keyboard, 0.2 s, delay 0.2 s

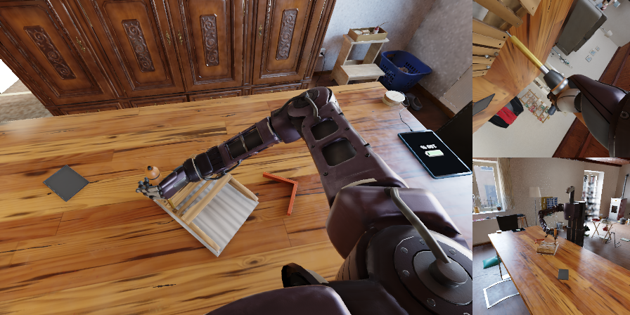R -240 488 283, -95 9 28, -26 18 -95, 0, tips 16 59 94, 18 63 105, 4 35 101, -10 52 102, -20 74 92. Base. Head -24 53. Camera 689, 0 80 60, 100 0 0

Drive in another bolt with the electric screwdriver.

> a4 r1 w1 middle 0 -1 -1
